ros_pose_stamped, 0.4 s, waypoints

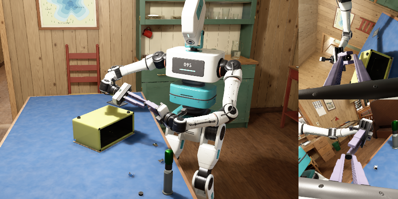R 432 -124 261, -8 96 -26, 87 -6 -48, 20. L 446 -78 264, -44 -90 7, -48 17 -86, 31. Base. Camera 1767 703 829, -81 -48 -33, -51 86 1
right_pose: {position: {x: 0.4319, y: -0.1238, z: 0.2609}, orientation: {x: -0.670, y: -0.427, z: -0.281, w: 0.538}}
right_gripper: {position: 0.0201}
left_pose: {position: {x: 0.4459, y: -0.0782, z: 0.2642}, orientation: {x: 0.024, y: -0.682, z: 0.645, w: 0.343}}
left_gripper: {position: 0.0313}
base: {forward: 0.0000, left: 0.0000, turn_left: 0.000}

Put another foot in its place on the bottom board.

right_pose: {position: {x: 0.4318, y: -0.1239, z: 0.2609}, orientation: {x: -0.671, y: -0.426, z: -0.281, w: 0.538}}
right_gripper: {position: 0.0142}
left_pose: {position: {x: 0.4339, y: -0.0998, z: 0.2681}, orientation: {x: 0.012, y: -0.687, z: 0.634, w: 0.354}}
